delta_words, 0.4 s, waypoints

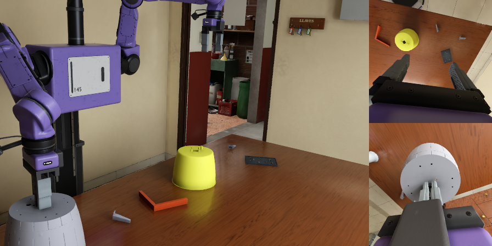R -303 398 765, 0 100 0, 62 0 -78, 7. L 121 96 1611, 0 100 0, 61 0 79, 94. Base. Camera 619, 1 26 97, 100 -4 0

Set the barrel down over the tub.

R right 5 up 80 away 7 tipaway 0 close 3 L right 0
